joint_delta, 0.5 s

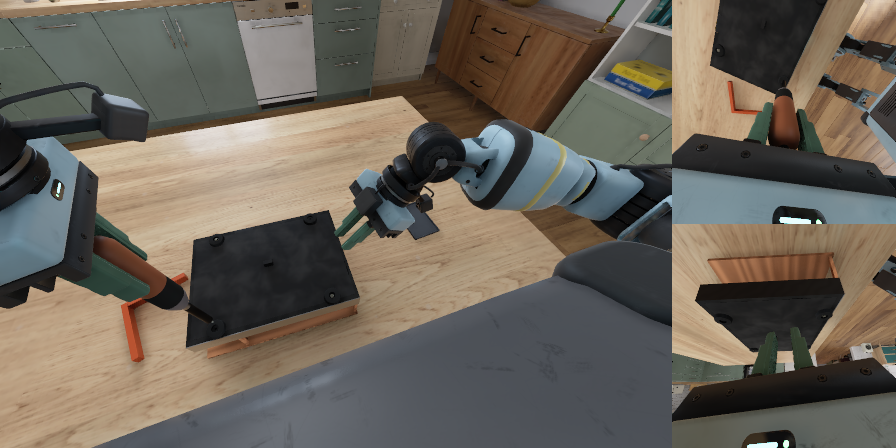R joints 88 55 -66 123 -86 64 -38, 420 -121 165, 1 62 -79, -99 -12 -10, 20. L joints 127 40 -72 127 -68 102 11, 353 139 320, 1 -4 -100, -99 -17 0, 32. Torso joints 409. Base. Head -18 53. Camera 183 -24 546, 57 -19 -80, -32 -95 0

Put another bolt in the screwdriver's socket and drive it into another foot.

R531537451389456622260500 L505503472514491493503468 T501 B500500500 E501500
